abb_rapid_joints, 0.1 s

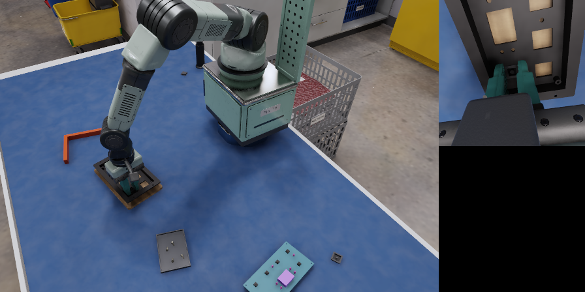R joints -28 60 -20 102 44 25 54, 464 74 787, 0 0 -100, -98 -21 0, 18. Camera 574 795 1602, -37 -62 -69, -86 51 0
MoveAbsJ [-28.1,60.4,-20.3,102.2,44.3,25.4,54.5], vmax, fine, tool0;
g_MoveTo 17.7;

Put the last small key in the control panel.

g_MoveTo 32.7;
